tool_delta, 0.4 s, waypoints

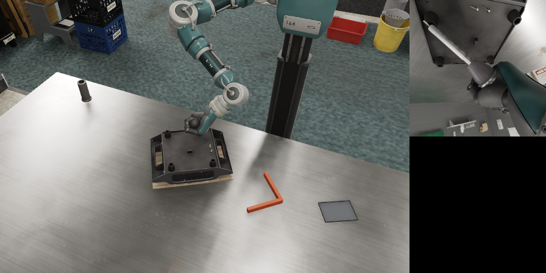R -80 800 859, -97 14 20, 1 86 -52, 0, tips 37 65 102, 19 34 73, 6 33 73, -9 28 70, -21 27 69. Base. Camera 1010, 0 71 70, 100 -1 0

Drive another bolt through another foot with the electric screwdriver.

R500473521487490529500t498507495i501508479m500510483r498512481l499513479 B500500500
